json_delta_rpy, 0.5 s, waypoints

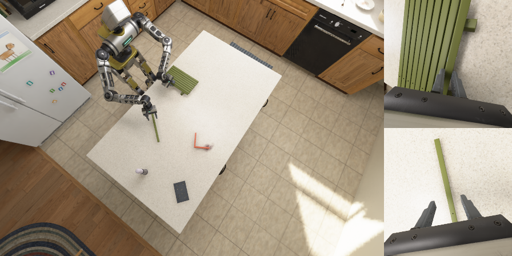R 559 -359 78, 25 -23 -94, -66 -75 0, 60. L 496 23 48, 19 40 -90, -4 -91 -41, 17. Base. Camera 1068 -610 1364, -13 27 -95, 84 54 4

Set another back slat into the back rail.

{"right": {"position": {"x": -0.2, "y": 0.1, "z": -6.9}, "rotation": {"roll": 0.0, "pitch": 0.0, "yaw": 0.2}}, "left": {"position": {"x": 0.0, "y": 0.1, "z": -0.4}, "grip": 0.00}}
